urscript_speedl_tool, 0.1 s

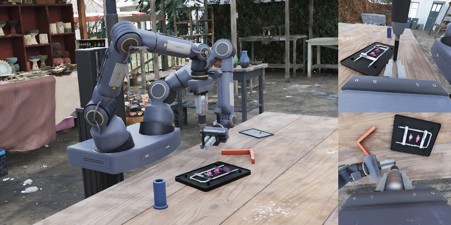R 108 358 1698, 0 100 -1, -59 0 -81, 35. L 115 512 1707, -50 25 -83, -86 1 51, 10. Base. Camera 583, -1 21 98, 100 6 0

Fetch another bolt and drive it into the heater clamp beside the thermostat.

speedl(in_tool([0.000, 0.000, 0.000, 0.00, 0.00, 0.00]), a=5) # right
rq_move(255) # right
speedl(in_tool([-0.004, -0.002, -0.003, 0.00, 0.00, 0.00]), a=5) # left
rq_move(233) # left
set_base([0.000, 0.000, 0.00])
